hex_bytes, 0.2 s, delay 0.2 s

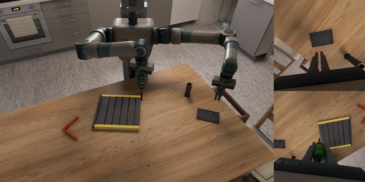R 13 821 866, 0 100 1, -93 -1 38, 37. L 514 984 904, 0 100 1, -95 0 32, 10. Base. Camera 1114, -1 71 71, 100 2 0

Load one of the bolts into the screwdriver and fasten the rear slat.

74D6B476C8167FF800CA993387D98380380181DEB9800800800
